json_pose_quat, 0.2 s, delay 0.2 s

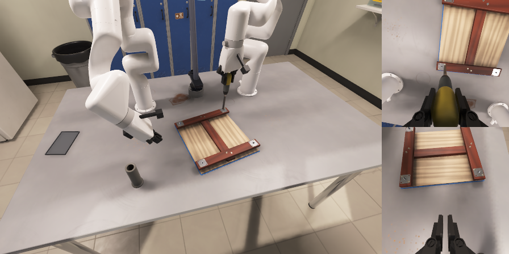R 445 -279 127, -5 54 -84, 100 9 -1, 8. L 256 89 240, 0 -2 -100, 31 -95 2, 34. Camera 940 -231 658, -69 14 -71, 22 98 -2
{"right": {"position": [0.445, -0.279, 0.127], "rotation": [0.210, -0.647, -0.709, -0.187], "gripper": 0.008}, "left": {"position": [0.256, 0.089, 0.240], "rotation": [0.008, 0.988, 0.156, -0.002], "gripper": 0.034}}

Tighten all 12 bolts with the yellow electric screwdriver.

{"right": {"gripper": 0.009}, "left": {"position": [0.255, 0.091, 0.228], "rotation": [0.009, 0.988, 0.155, -0.001], "gripper": 0.000}}
